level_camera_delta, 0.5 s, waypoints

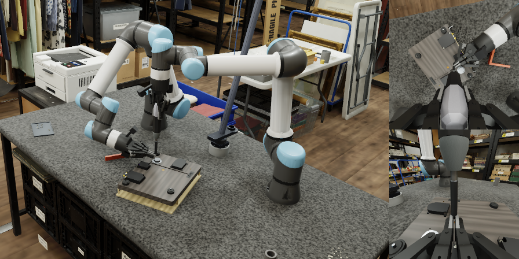R -109 914 1570, 95 22 -23, -23 -2 -97, 2. L -86 712 1568, 0 100 -1, -60 1 80, 32. Camera 1032, 4 44 90, 100 -9 0

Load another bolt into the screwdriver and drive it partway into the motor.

R500499500500500500498 L500500500501609500490
